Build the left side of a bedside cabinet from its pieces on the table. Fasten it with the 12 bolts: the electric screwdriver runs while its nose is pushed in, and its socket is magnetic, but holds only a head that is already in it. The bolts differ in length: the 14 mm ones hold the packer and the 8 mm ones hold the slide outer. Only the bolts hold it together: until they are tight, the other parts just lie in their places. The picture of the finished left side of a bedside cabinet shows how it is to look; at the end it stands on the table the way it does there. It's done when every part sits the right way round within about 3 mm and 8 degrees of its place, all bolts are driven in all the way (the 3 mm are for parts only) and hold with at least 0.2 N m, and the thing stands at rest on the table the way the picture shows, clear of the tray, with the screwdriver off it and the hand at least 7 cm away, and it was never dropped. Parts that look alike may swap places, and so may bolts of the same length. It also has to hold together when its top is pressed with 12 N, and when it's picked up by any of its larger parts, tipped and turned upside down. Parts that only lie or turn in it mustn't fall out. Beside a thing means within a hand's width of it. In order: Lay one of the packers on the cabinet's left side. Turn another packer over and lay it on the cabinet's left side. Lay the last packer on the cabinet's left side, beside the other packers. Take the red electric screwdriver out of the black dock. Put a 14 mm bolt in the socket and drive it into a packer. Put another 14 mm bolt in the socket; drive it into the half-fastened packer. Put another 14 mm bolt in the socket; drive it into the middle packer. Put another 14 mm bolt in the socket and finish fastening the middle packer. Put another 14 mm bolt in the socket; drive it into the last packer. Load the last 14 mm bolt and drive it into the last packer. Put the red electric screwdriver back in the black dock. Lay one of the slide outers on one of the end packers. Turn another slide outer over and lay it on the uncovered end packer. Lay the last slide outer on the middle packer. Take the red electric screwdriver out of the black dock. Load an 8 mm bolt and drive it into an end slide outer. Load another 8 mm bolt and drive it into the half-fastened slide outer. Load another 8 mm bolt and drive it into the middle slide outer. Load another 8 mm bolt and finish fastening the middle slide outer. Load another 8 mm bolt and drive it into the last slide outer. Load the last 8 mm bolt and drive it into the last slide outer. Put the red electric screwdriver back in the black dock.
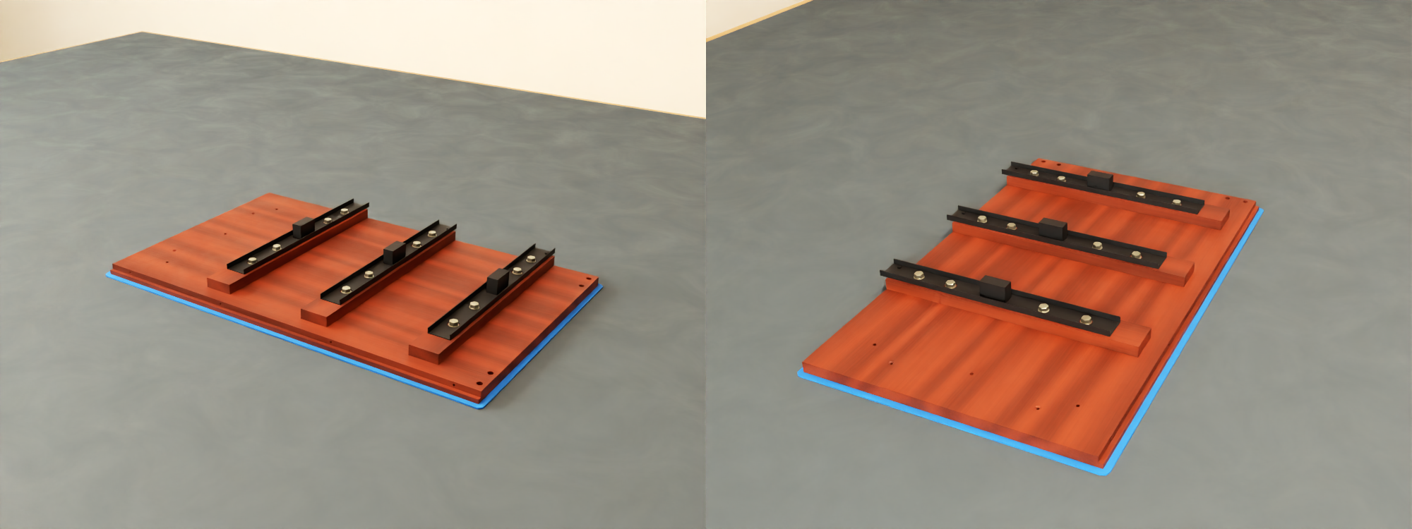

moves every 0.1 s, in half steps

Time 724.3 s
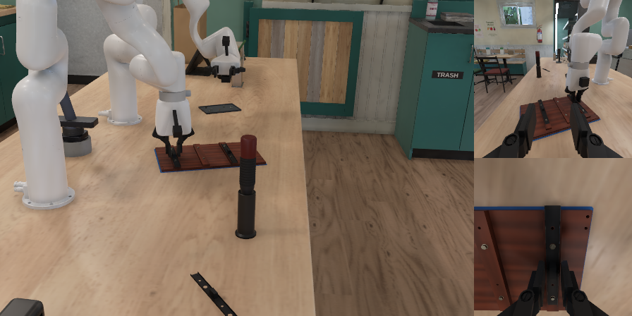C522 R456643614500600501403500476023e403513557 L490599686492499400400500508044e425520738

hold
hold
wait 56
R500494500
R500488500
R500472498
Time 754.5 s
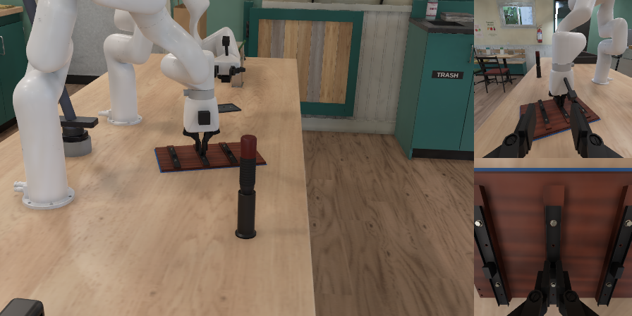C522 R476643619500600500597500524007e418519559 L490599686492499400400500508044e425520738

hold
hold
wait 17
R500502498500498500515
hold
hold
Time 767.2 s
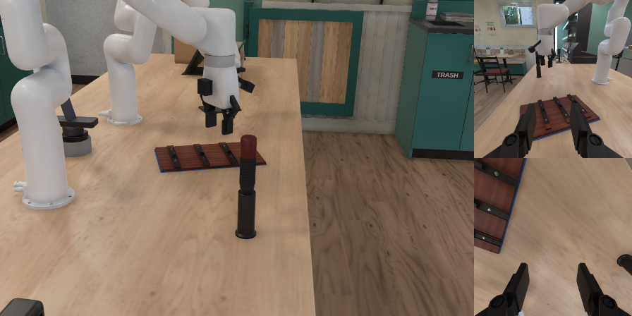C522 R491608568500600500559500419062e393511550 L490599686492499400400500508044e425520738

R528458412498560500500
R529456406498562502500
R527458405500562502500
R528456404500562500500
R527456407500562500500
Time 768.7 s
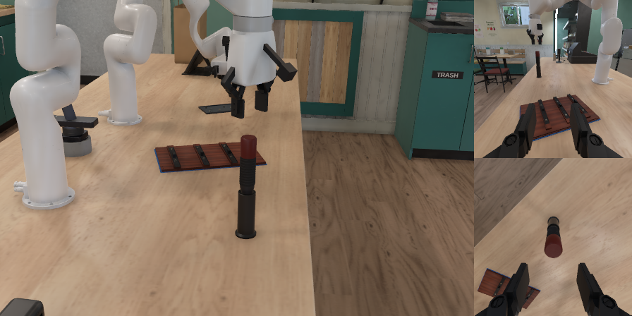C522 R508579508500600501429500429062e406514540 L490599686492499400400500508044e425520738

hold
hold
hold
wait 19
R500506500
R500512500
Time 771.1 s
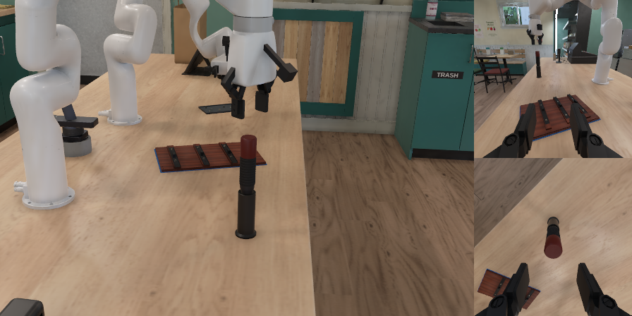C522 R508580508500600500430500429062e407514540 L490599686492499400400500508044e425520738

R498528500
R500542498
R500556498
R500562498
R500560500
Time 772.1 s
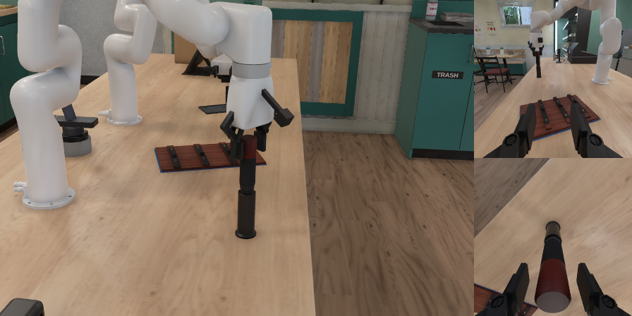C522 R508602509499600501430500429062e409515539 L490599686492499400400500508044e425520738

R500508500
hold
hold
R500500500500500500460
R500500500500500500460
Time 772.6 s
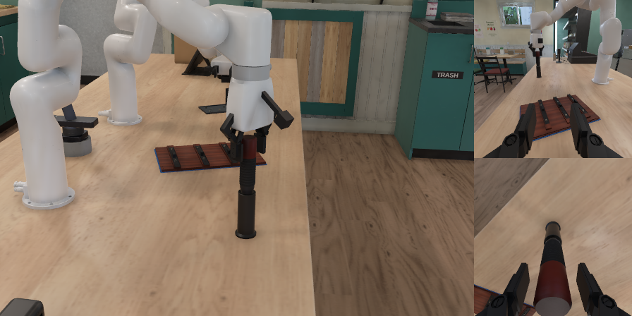C522 R508602508500600500430500429058e409515539 L490599686492499400400500508044e425520738

R500500500500500500460
R500500500500500500460
R500500500500500500460
R500500500500500500464
hold
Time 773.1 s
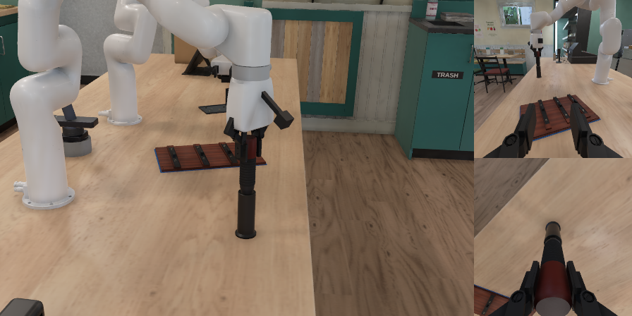C522 R508602508500600500430500429034e409515539 L490599686492499400400500508044e425520738

hold
hold
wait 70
R500498500 L500500500502500500464
R502492500 L498504508508500502500
R502482500 L498510520514500501500
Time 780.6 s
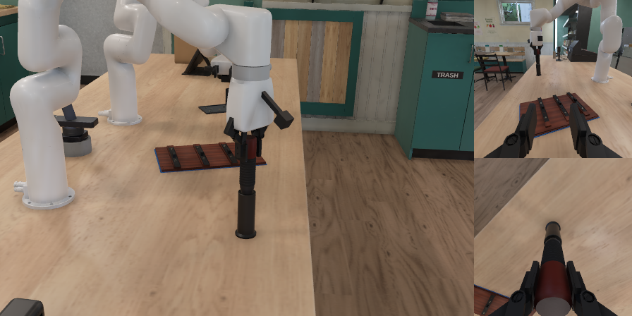C522 R508602508499600500430500429034e409515539 L489600687492503400400500508039e425520737

R502458502 L496524542530498502500
R502434500 L493536564548498504500
R502418500 L492544582564498507500
R502412500 L492550592572496506500
R504408503 L494552601578494506500
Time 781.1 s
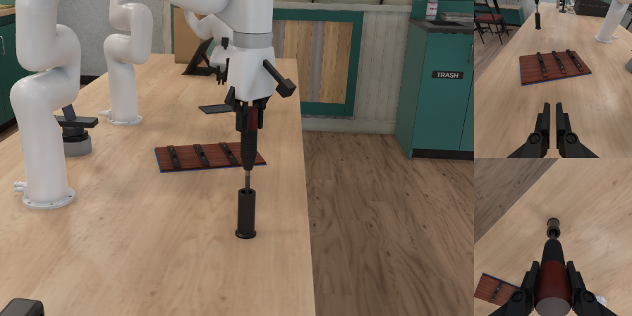C522 R509584509500600500430500429034e407514540 L488610706494549413400493503007e417514727

R503408505 L491552604578492506500
R494422517 L493550607581492504500
R486436538 L491550604581490502500
R479458565 L492550602582490500500
R474472589 L491550608582488500500
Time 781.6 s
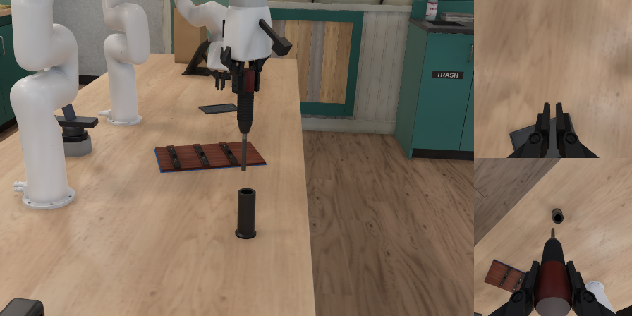C522 R505568519500600500430500429034e403513542 L485623733498593464401493488007e407511713

R469488602 L490546600576488499500e486500460
R466492609500500500500 L492540592570490496500
R466490609 L493530568554492495500
R468490608 L495520544536494495500
R469492606 L500508522521498498500
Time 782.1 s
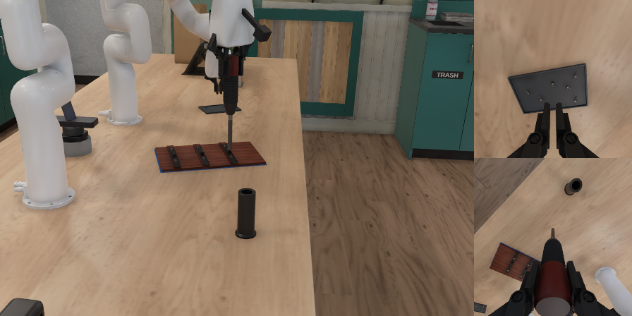C522 R497566546500600500429500429034e392510548 L484631752501600509402503479007e406511708

R468488610
R468490608
R469492606
R467490605
R465488605
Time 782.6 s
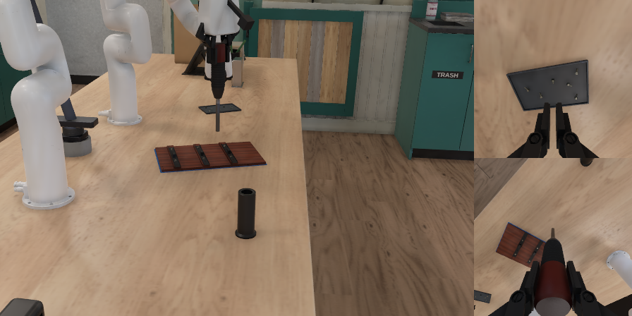C522 R489564574500600500429500429034e385510551 L484631752501599511402504479007e406511708

R464490607
R464492609 L500502500
R467494605
R471494606
R472494596
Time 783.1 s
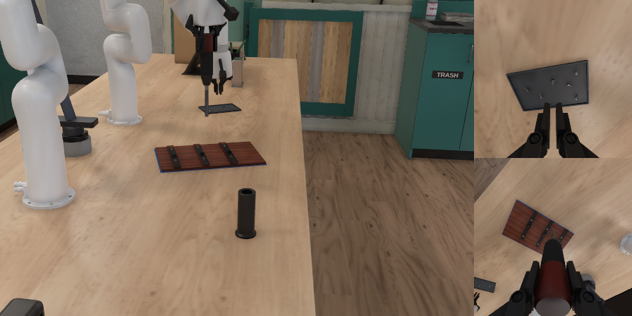C522 R480563602500600500429500429034e385510553 L484631752501599511402504479007e406511708

R472492590
R479492565
R487494546
R494496521
R498498508
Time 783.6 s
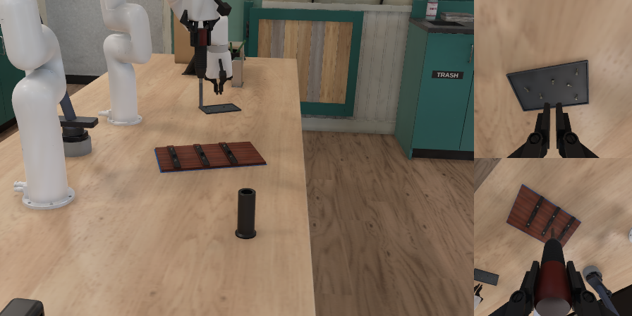C522 R476562615500600500430500429034e389511554 L484631752501599511402504479007e406511708

hold
hold
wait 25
L500506500
L500514502
L497528504500498500500
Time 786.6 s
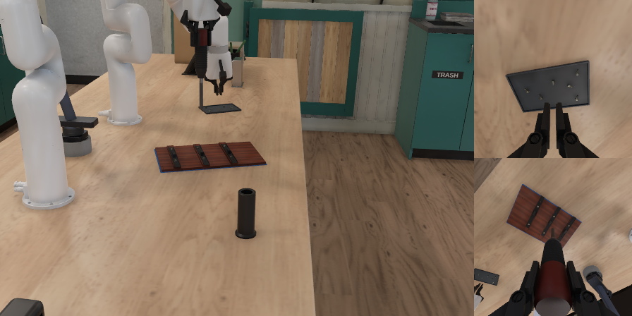C522 R476562615500600501430500429034e389511554 L484633752501599511402504479007e407511709

L499536506
L499544506
L501546506
L499542504502498500500
L500532502
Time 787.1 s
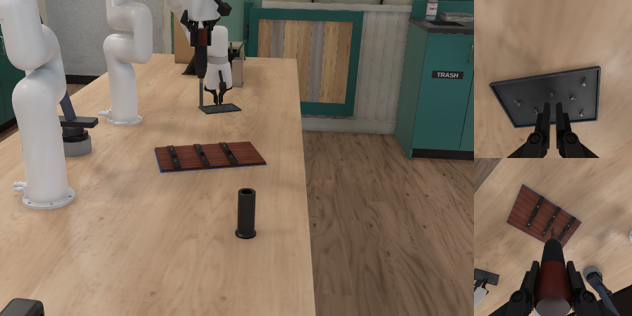C522 R476562615500600501430500429034e389511554 L483643754500599511403503477007e413512721

L502522500
L500518500
L502510500
L500506500
hold
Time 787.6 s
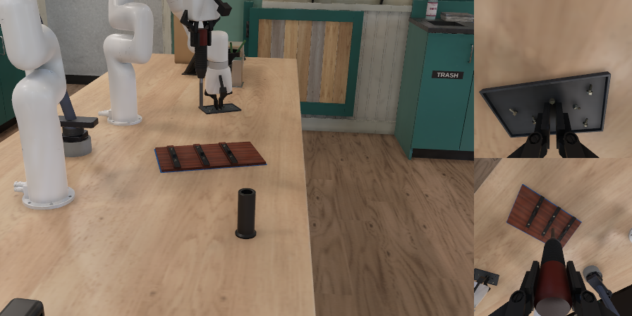C522 R476562615500600501430500429034e389511554 L484647754501599512403503477007e415513726

L498502500
hold
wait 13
L498500500500500500503
L498500500500500500503
L498500500500500500503
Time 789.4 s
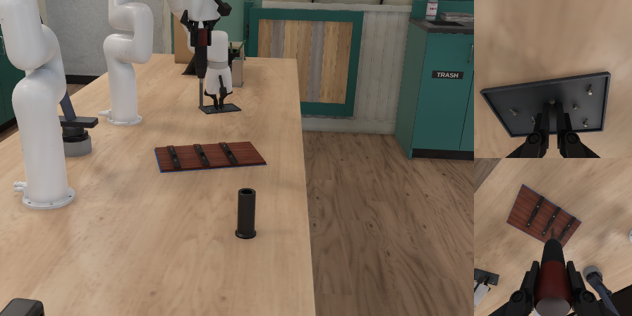C522 R476562615500600501430500429034e389511554 L483647754501599512403504477010e415513726

L498502500500500500497
hold
hold
hold
hold
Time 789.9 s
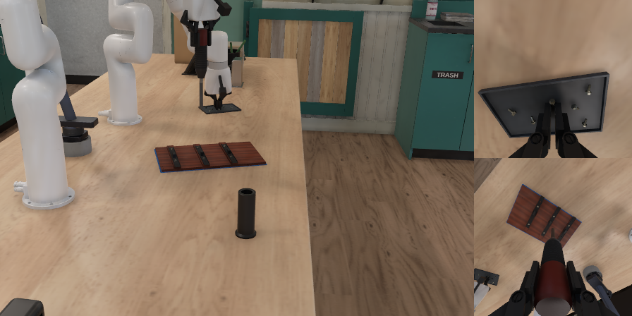C522 R476562615500600501430500429034e389511554 L483647754501599512403503477005e415513725

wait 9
L500500498
L501500496
hold
L501502496
hold
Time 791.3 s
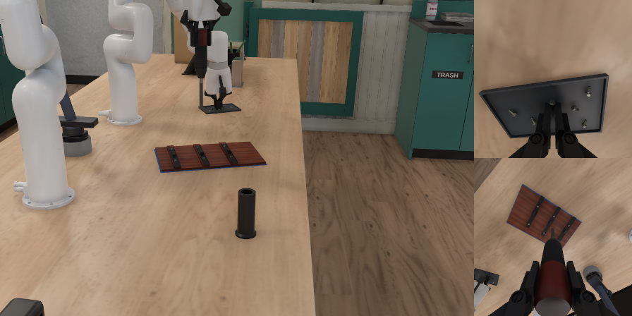C522 R476562615500600501430500429034e389511554 L483647753501599512403504477005e415513725

hold
L500502498
hold
L500504498500500500495
hold
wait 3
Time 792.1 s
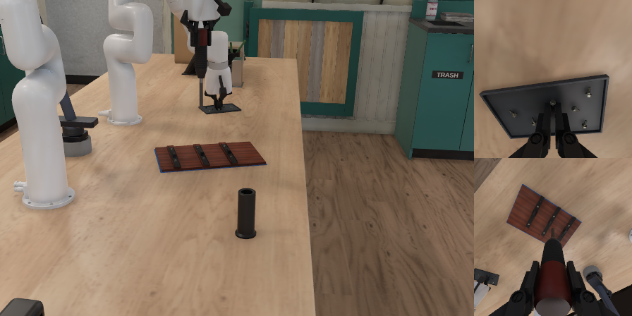C522 R476562615500600501430500429034e389511554 L483647753501599512403503477005e415513725

hold
hold
hold
hold
hold
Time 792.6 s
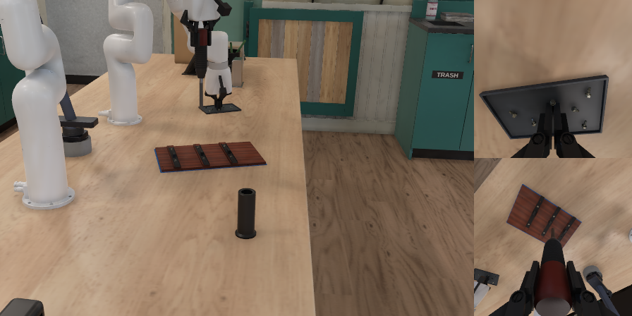C522 R476562615500600501430500429034e389511554 L483647753501599512403503477002e415513725

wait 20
L500502500
L500498500
L498490498
L499478494498502502500
L501468484495506505500
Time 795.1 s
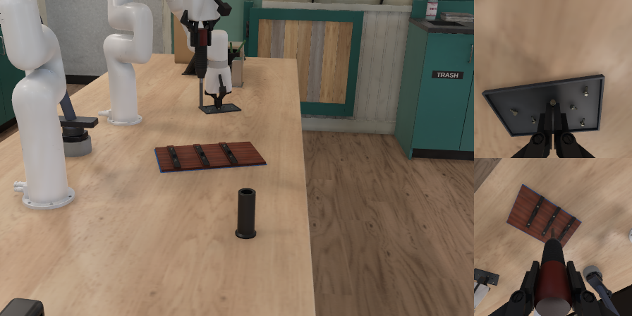C522 R476562615500600500430500429034e389511554 L483645752500599511403503478002e414512723

L504466462487512512500
L505468436480520518500
L505472413471526525500
L508476402466530528500
L505482395462530527500
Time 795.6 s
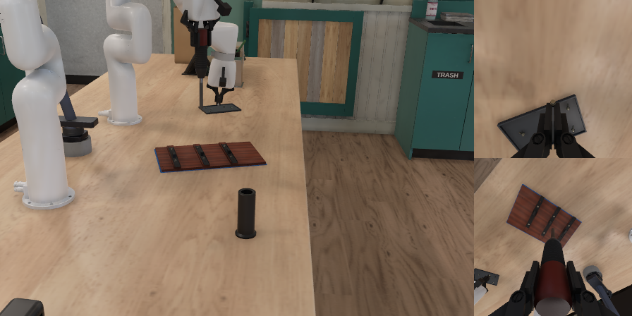C522 R476562615500600501430500429034e389511554 L484638736485599494401485497002e413512718

L504482391460532527500e533514549
L504480391456530524500
R500498502 L508478391454530524500
R498498510 L509478394453528521500
R496502522 L508480391451528519500
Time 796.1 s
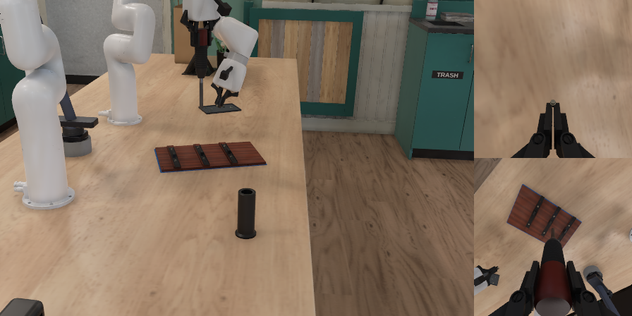C522 R476562615500600501429500429034e389511554 L486633707461586466410471532002e423517731

R492506541 L508480391452526517500e561550563
R488510559498500500500 L506482391450524514500
R485512575 L507480393449520512500
R487514585 L508476391447520512500e564568546
R490516582 L504476397449518510500
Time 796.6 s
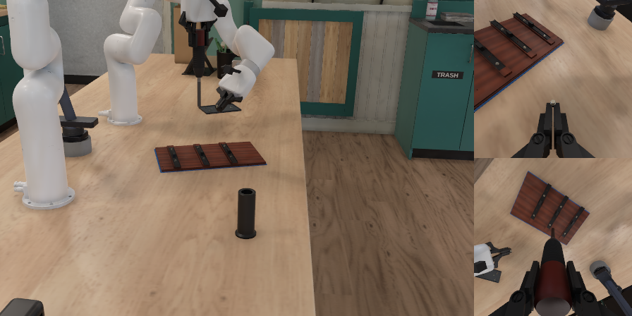C522 R473565631500600499430500429034e398512557 L487627679442560444423482561002e439531744

R493514576500500498500 L503480405451514509500
R501512567500500498500e553518519 L495484413458510506500
R509512555 L484488427469506504500
R519512536 L477492444481502502500e511518508
R520508531 L472498458
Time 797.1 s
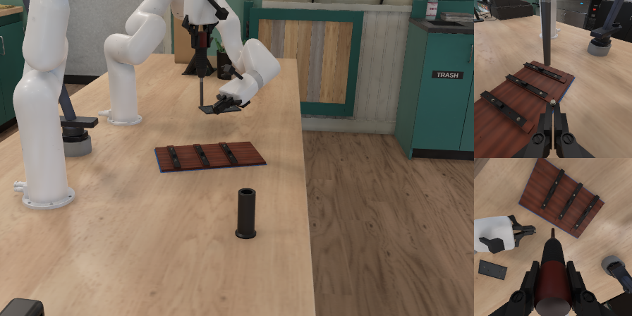C522 R474569646501600499429500429034e411516562 L485623659434537434429500570002e449543748

R516506522 L477500473
R512502511 L485500483
R505500507 L491502492
hold
hold
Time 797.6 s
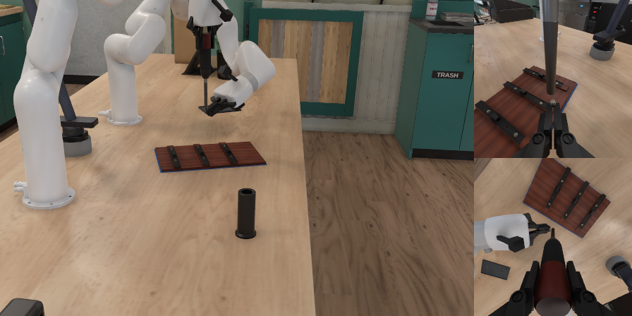C522 R477570650501600499430500429034e415519564 L481623654435536434429500570002e449542747

hold
hold
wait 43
R502498502
R503498505
R506500509
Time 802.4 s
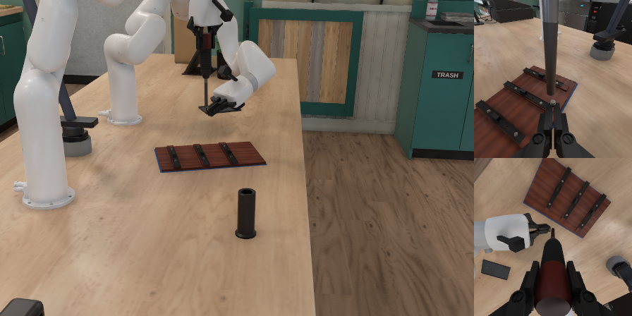C522 R477570650501600499430500429034e415519565 L481623654435536434429500570002e449542747

R508502512
R504504511
R501506506 L500498500
R502502502
hold
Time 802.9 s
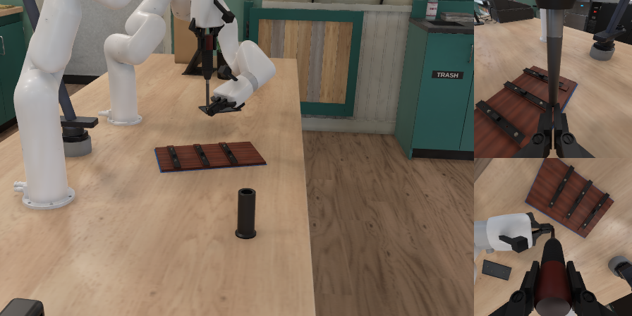C522 R478572652501600499430500429034e417520566 L481623654435536434429500570002e449542747

R500502498 L500500500
hold
hold
R500500500 L500498500
hold
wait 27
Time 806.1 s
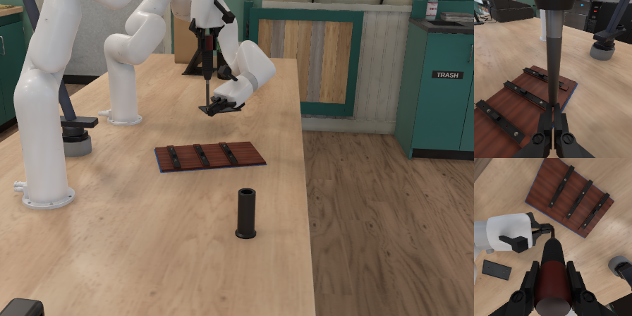C522 R478572652501600500429500429034e417520566 L481623654435536434429500570002e449542747

R500500500500478500500
R500500498500448500500
R500500498500428500500
R498502500498422500500
R498500500498444498500
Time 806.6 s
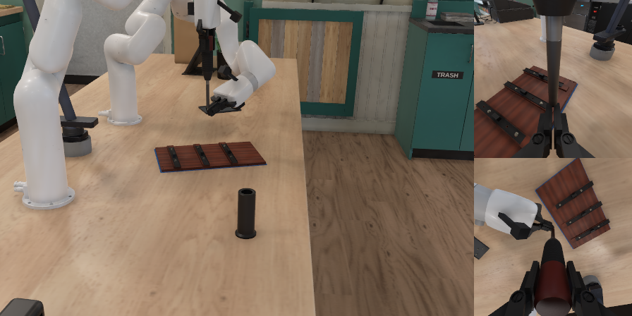C522 R478572652501600500473500404034e417520565 L481623654435536434429500570002e449542747

R500498500500474500500
hold
hold
hold
hold
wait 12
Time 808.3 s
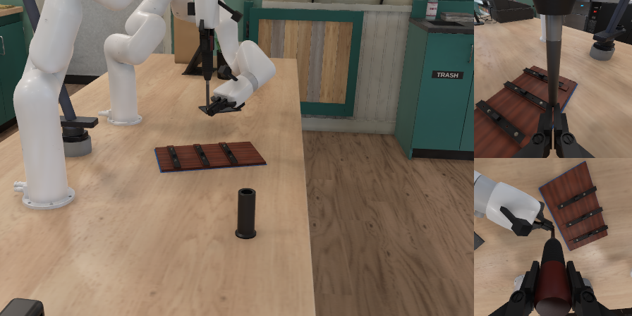C522 R478572652501600500478500402034e418520565 L481623654435536434429500570002e449542747

hold
hold
hold
hold
hold
hold
hold
hold
hold
hold
hold
hold
hold
R500496500
hold
hold
R500496500
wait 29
R498498500 L500502500500500500514
L500502500500500500508
hold
hold
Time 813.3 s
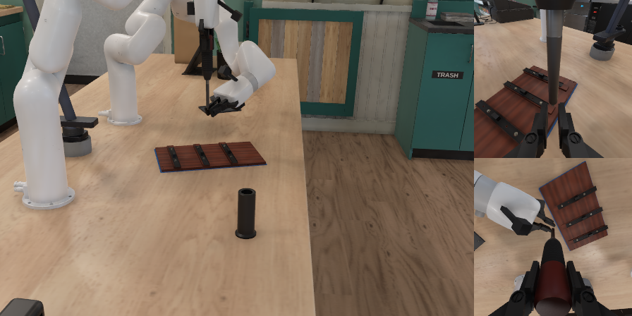C522 R478572652501600500478500402034e417520565 L481623654435536433429500570014e449542747

hold
hold
hold
hold
hold
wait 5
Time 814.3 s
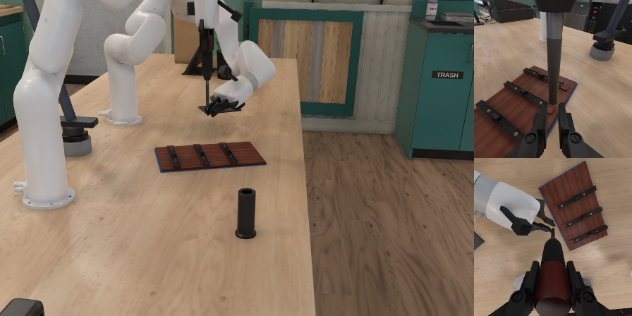C522 R478572652501600500478500402034e418520565 L481623654435536433429500570014e449542747

hold
hold
hold
hold
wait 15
L502500502
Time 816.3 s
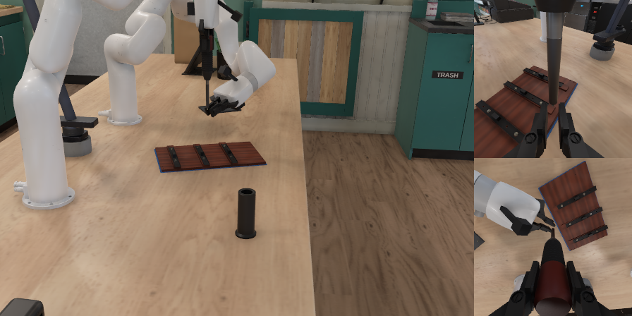C522 R478572652501600500478500402034e418520565 L481623654435536433429500570014e449542747

L509500508
R498496498 L519500518500500498500
R497496495 L530500533499502496500
R495494495 L533502549496504489495
R493494495 L529506569490508478500e484506527
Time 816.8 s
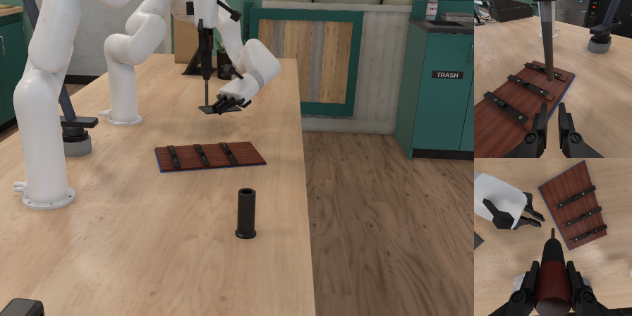C522 R477571651501600500478500402034e417520564 L487623663436539434430505571014e449543748

R496494491 L514508582485512462500
R501498484 L498510593480520447504
R510506471 L484510599477526434500
R523514456 L478510602477530430500e413468540
R535526440 L476510607480534429500
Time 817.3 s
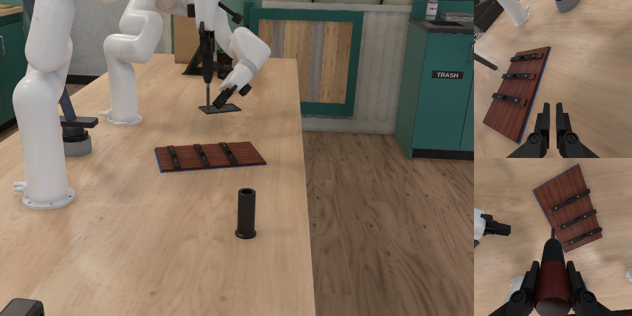C522 R480574644501600500478500402034e413517561 L485626688448558437461550577008e433538758

R546534426 L475508603481538431500
R549536418 L477508604485542432500e405482526
R552534415 L479510606487544434500
R552536413 L479510606489548433500
R547536418 L479510606492550437500
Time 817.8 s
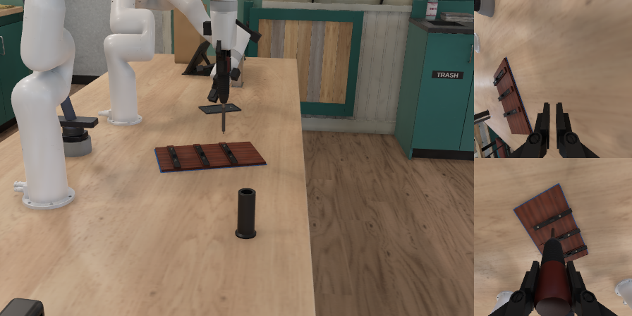C522 R493583622501600500478500402034e410515555 L479628715467577445529563572008e408534765

R539536428 L479508606498552438500e402516519
R532536443 L478506608500554441500
R520532461 L478506608504556442500
R511524478 L480508608506558442500
R504512493 L481510602509558445500
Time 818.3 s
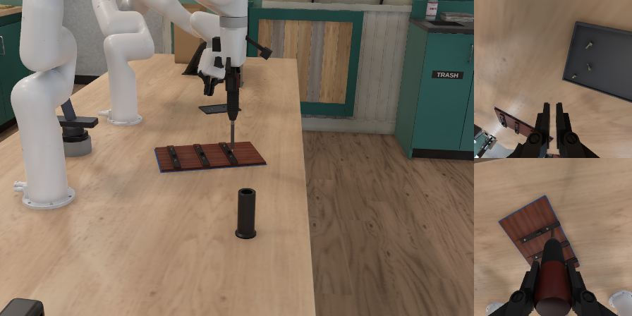C522 R499592611501600500478500402034e410515553 L474630743489590458585531543008e382540769

L483508593511554453500
R500498500 L485504576511546464500
L489504557509532473500
L493504533505520485500
L498502512
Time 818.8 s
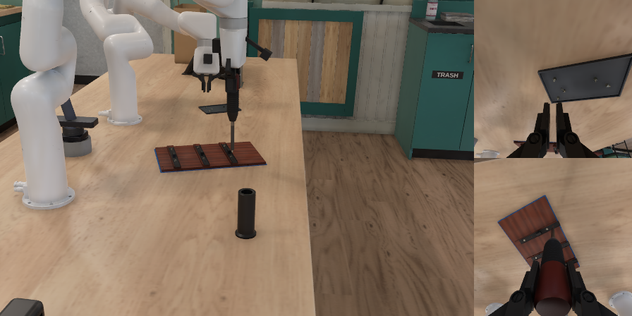C522 R499592611501600500478500402034e410515553 L471631758501594466599504515008e368548768

L501500504500502498500
hold
hold
hold
L498500500
hold
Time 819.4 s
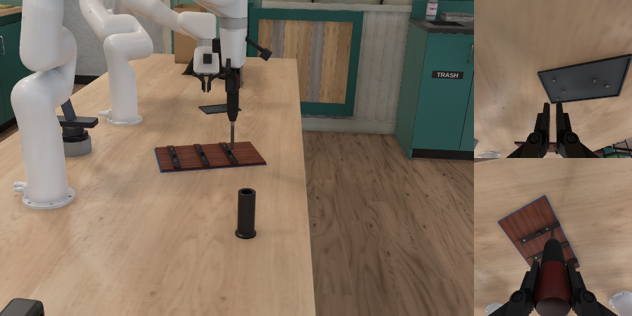C522 R499592611501600500478500402034e410515553 L471631758501594466599504515008e367548768

L500500500
hold
hold
hold
hold
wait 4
